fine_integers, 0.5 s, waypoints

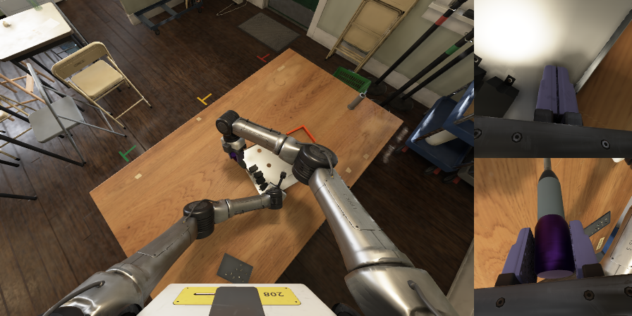R 480 2 223, -44 -18 -88, -52 -74 42, 36. L 371 -211 28, 41 -29 -86, -58 -81 0, 0. Base. Head 0 69. Camera 216 0 884, 36 0 -93, 0 -100 0
48049,182,22271,26091,-9054,-5257,3599,37119,-21092,2776,27523,-8847,7444,0,0,0,0,19,12000

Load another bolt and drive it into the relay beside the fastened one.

48292,-881,24733,27207,-8932,-5489,45,37043,-20998,2381,27552,-8838,7423,500,1,-1,0,27,12000
